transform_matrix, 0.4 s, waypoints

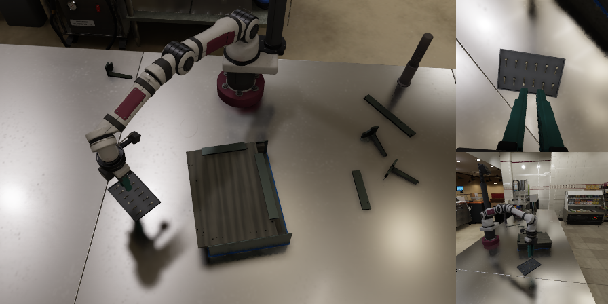R 470 -300 100, -4 0 -100, 63 78 -2, 13. Camera 981 36 1108, -54 -5 -84, -8 100 0
matrix: -0.776 0.629 -0.040 0.470 0.630 0.777 0.004 -0.300 0.034 -0.022 -0.999 0.100; gripper: 0.013

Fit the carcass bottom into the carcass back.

matrix: -0.737 0.676 -0.005 0.470 0.676 0.737 0.006 -0.311 0.007 0.001 -1.000 0.084
